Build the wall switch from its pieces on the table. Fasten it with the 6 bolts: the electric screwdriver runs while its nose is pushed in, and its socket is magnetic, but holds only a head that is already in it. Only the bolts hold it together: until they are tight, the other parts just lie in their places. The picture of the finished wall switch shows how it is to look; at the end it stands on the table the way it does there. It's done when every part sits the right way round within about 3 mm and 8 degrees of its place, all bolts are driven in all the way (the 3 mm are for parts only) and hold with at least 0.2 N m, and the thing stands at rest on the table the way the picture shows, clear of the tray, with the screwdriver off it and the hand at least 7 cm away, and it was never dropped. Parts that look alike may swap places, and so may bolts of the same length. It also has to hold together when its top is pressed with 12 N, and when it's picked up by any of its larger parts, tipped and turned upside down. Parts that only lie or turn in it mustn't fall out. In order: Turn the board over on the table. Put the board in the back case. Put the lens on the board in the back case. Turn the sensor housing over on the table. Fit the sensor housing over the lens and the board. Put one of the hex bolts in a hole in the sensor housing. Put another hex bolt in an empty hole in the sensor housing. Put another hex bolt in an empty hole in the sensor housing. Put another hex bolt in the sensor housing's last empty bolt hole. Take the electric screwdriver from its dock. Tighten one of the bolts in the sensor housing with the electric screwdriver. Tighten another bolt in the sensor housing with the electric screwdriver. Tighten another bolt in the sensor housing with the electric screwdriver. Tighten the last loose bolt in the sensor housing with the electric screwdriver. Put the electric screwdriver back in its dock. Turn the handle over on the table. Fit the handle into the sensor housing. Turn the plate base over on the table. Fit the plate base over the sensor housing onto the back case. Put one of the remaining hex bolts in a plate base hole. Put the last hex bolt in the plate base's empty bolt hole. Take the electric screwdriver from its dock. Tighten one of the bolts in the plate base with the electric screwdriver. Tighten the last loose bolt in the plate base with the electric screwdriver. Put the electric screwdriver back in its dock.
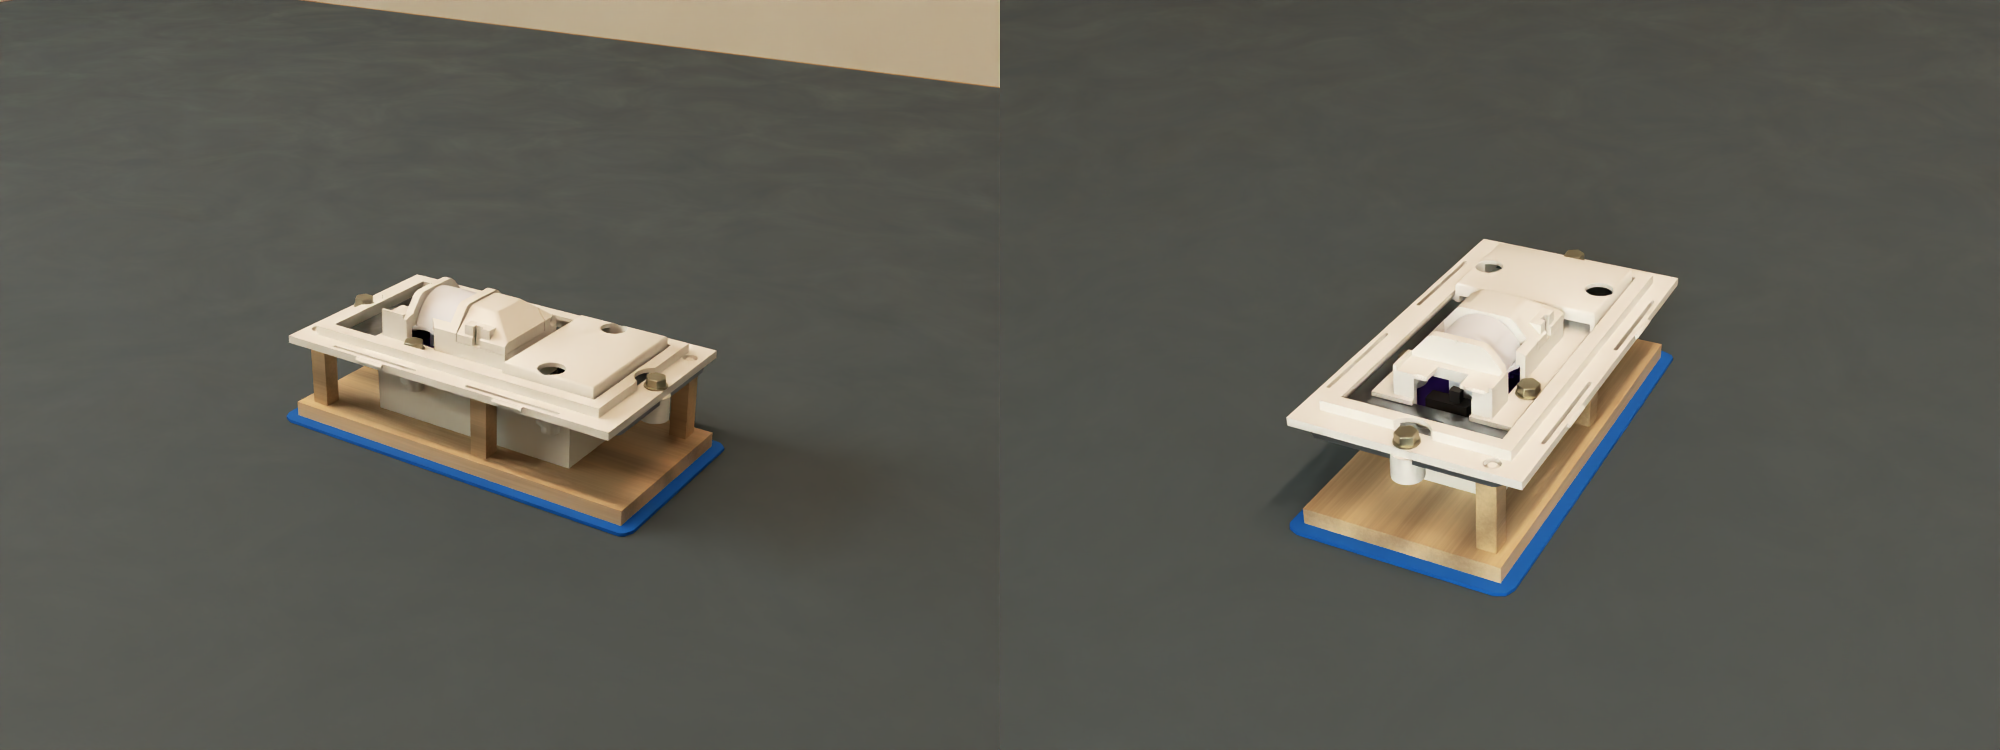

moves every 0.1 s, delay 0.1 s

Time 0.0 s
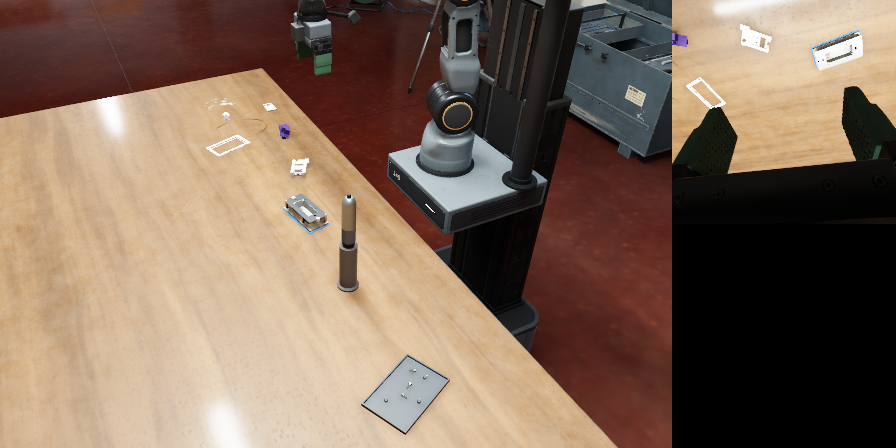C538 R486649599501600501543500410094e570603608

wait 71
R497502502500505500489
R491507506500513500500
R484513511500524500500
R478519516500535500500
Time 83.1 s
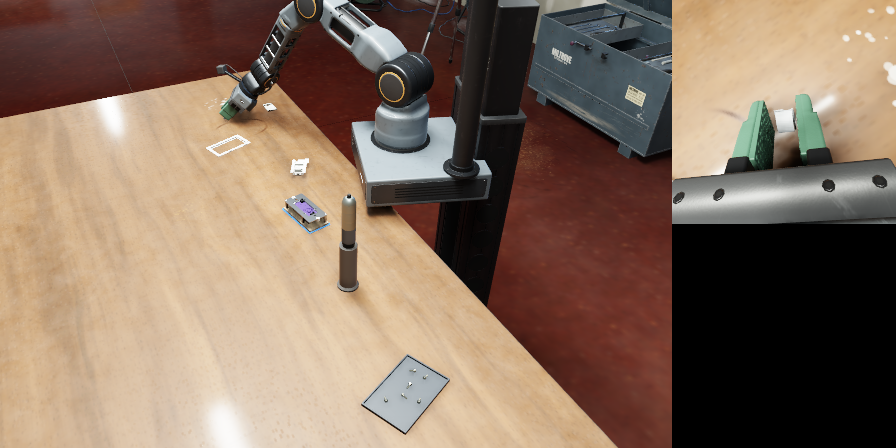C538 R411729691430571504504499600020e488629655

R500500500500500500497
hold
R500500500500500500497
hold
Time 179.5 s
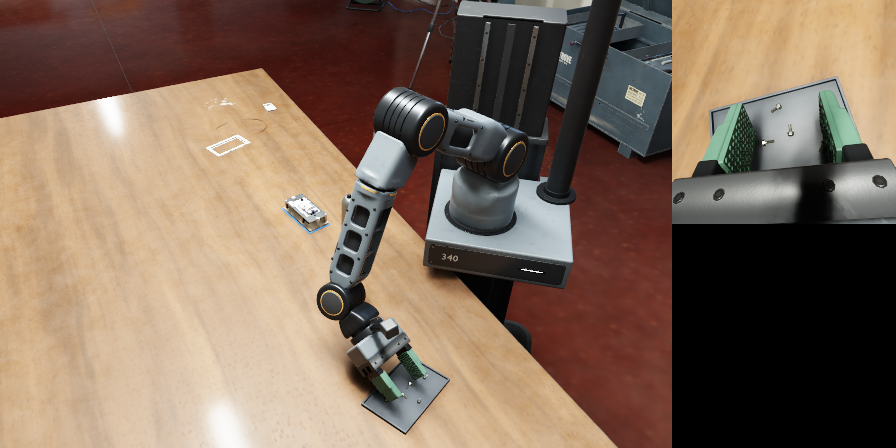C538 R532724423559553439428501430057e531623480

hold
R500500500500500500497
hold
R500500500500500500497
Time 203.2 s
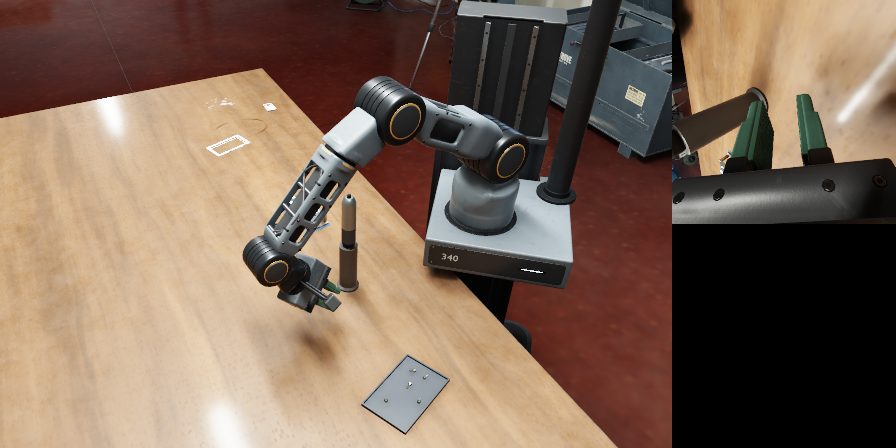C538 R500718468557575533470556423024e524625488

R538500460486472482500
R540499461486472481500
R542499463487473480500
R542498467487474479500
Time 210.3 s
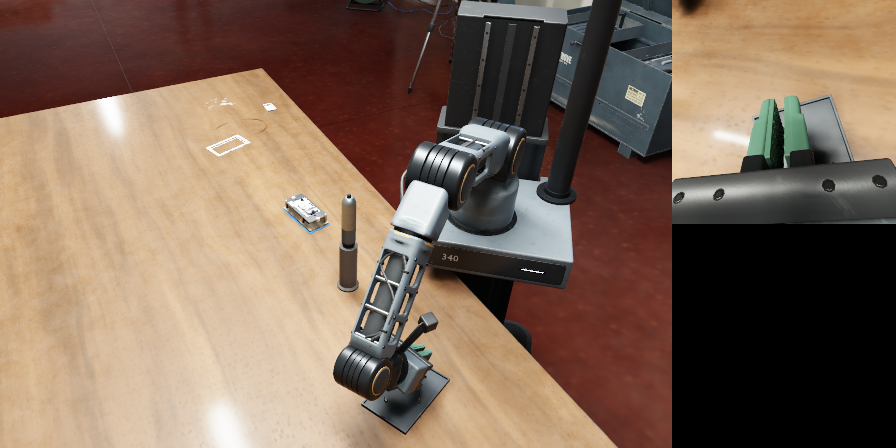C538 R535718438559556558564512424006e540636464

R451487525510523520500
R452490528511525520500
R454491531511526520500
R455493534512526520500
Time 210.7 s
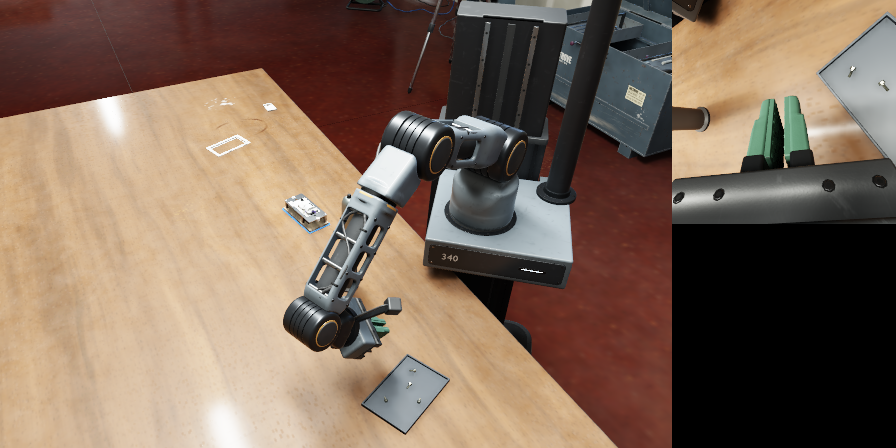C538 R517713448560564548532535412006e533630473

R456494536512526519500
R459494537512526518500
R461495539512527517500
R465496540512527517500
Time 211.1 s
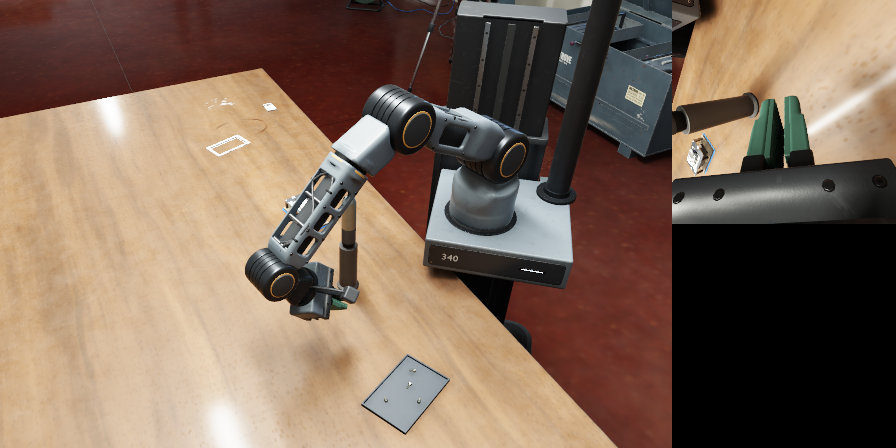C538 R497710466557574535479554419006e525623488

R467498543512527517500
R469499545512527516500
R469499549512529515500
R472500550512528514500
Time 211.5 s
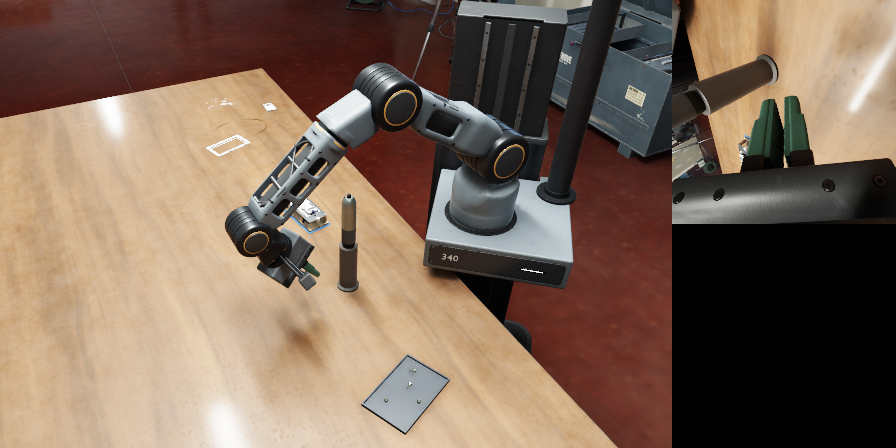C538 R485710482552581527442557442006e522620497

R475501552512528514500
R478502552512529514500
R480503551512529514500
R482505553512528513500
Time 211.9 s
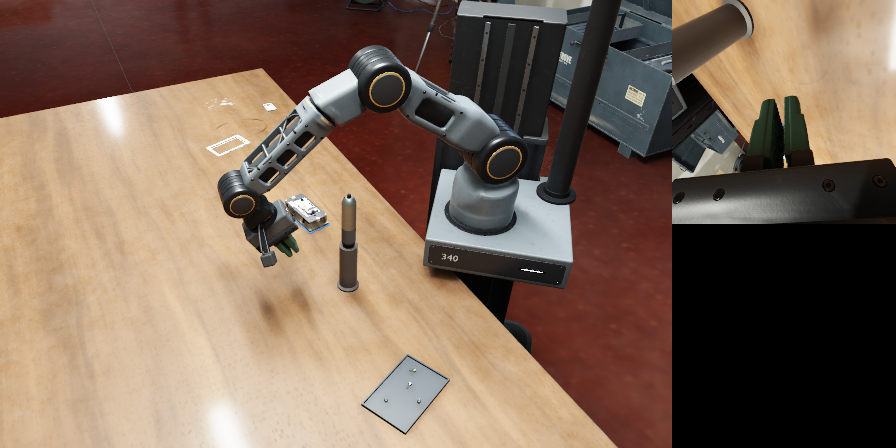C538 R475710504545587521414549483006e519617509

R484505555512529513500
R487504555511529512500
R490504554510529512500
R493506556511529512500
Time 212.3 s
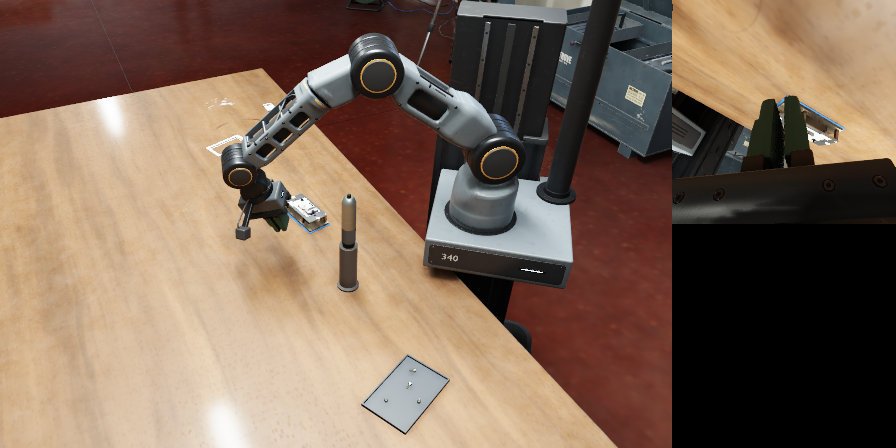C538 R469712527537591518409531529006e518616521

R497507555511528512500
R500507556510529512500
R502509552509527511500
R503514543507522509500
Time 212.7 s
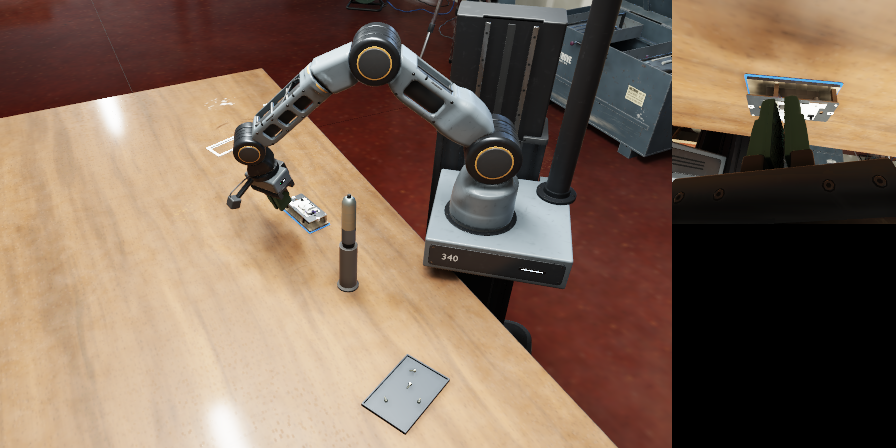C538 R468715551529594518427510568006e518615533

R503518529505516506500
R502518514503508503500
R500514504
R500508500
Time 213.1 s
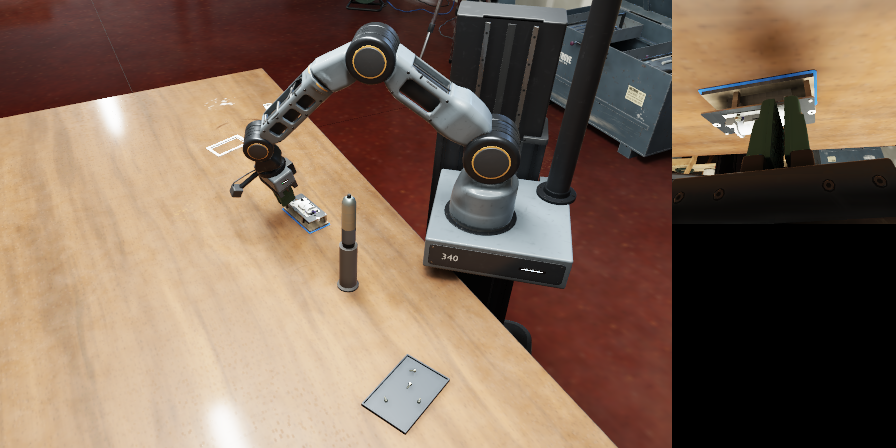C538 R469722562525595518441500581006e518618540

hold
hold
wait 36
R500501500
R501503501
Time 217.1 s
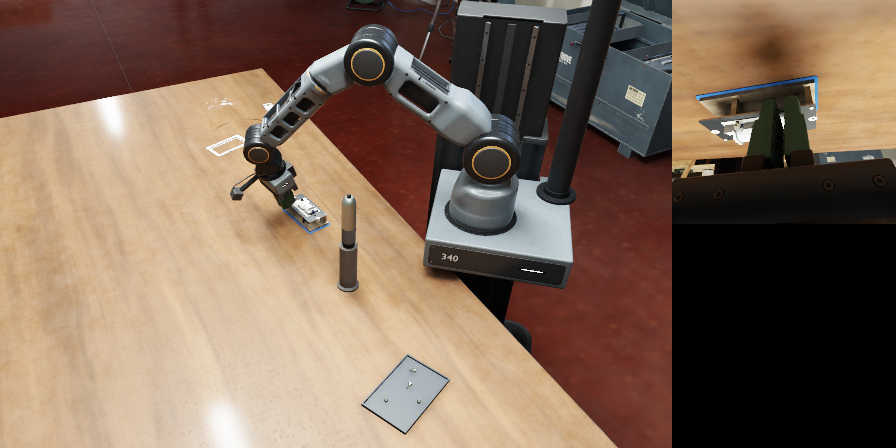C538 R469723562525595519441500581006e517619540

R501503501
R500503500
R500502500
R500502500
